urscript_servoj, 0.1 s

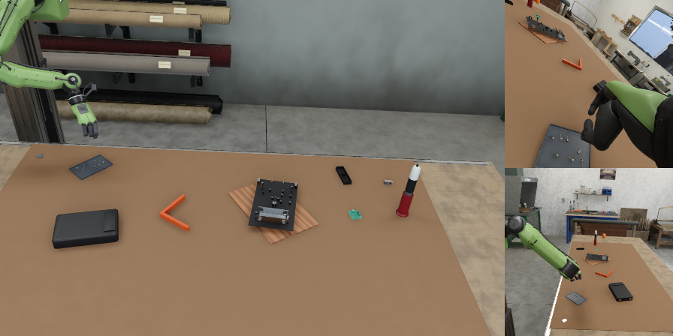R joints -33 53 114 -69 91, 317 -463 905, 4 -8 -100, 55 -83 9, 3, tips 18 34 106, 18 60 108, 6 44 74, -10 40 66. Torso joints 837. Base. Camera 899 -2021 1953, 3 80 -60, 100 0 4
servoj([-0.5757, 0.9237, 1.9952, -1.2049, 1.5956])
rq_move(247)
set_thumb([0.018, 0.034, 0.106])
set_index([0.018, 0.060, 0.108])
set_middle([0.006, 0.044, 0.074])
set_ring([-0.010, 0.040, 0.066])
set_torso([0.837])
set_base([0.000, 0.000, 0.0000])

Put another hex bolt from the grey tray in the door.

servoj([-0.5732, 0.9190, 1.9890, -1.1999, 1.5913])
rq_move(248)
set_thumb([0.018, 0.033, 0.106])
set_middle([0.006, 0.043, 0.073])
set_ring([-0.010, 0.041, 0.066])
set_torso([0.825])
set_base([0.000, 0.000, -0.0007])
